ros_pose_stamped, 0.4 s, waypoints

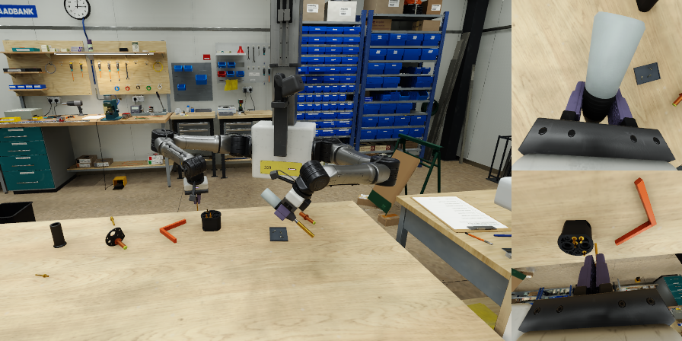R 404 -307 174, -27 -15 -95, 47 -88 0, 4. L 574 92 243, -10 -57 -82, -98 18 0, 37. Base. Camera 1470 232 689, -92 -24 -32, -25 97 -1
right_pose: {position: {x: 0.4042, y: -0.3070, z: 0.1737}, orientation: {x: 0.958, y: 0.240, z: -0.150, w: 0.039}}
right_gripper: {position: 0.0044}
left_pose: {position: {x: 0.5735, y: 0.0922, z: 0.2430}, orientation: {x: 0.612, y: -0.731, z: 0.194, w: 0.231}}
left_gripper: {position: 0.0375}
base: {forward: 0.0000, left: 0.0000, turn_left: 0.000}

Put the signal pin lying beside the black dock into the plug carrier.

right_pose: {position: {x: 0.3844, y: -0.2308, z: 0.1566}, orientation: {x: 0.909, y: 0.336, z: -0.230, w: 0.085}}
right_gripper: {position: 0.0002}
left_pose: {position: {x: 0.5739, y: 0.0926, z: 0.2444}, orientation: {x: 0.612, y: -0.731, z: 0.195, w: 0.231}}
left_gripper: {position: 0.0000}
base: {forward: 0.0001, left: 0.0001, turn_left: 0.000}
